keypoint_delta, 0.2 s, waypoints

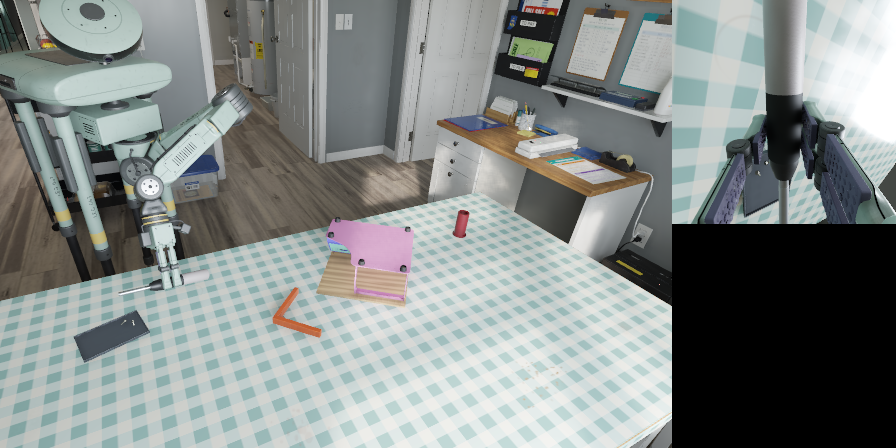R -419 704 848, 22 85 -47, 63 -49 -60, 30. Base. Camera 777, 2 52 85, 100 -3 0

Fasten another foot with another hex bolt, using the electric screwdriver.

R484489485524506553490543588 B500500500
